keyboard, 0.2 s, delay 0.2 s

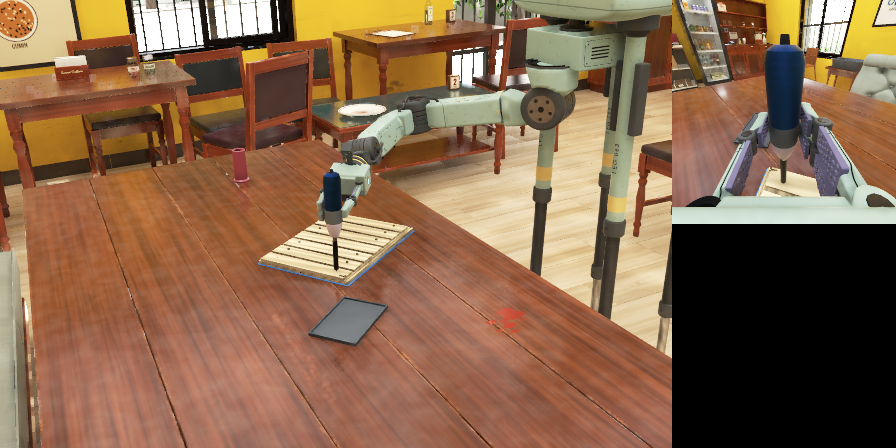R -30 533 1339, -28 18 -94, -96 -1 29, 37. Base. Camera 690, -2 39 92, 100 5 0

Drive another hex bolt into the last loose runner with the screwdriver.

> x17
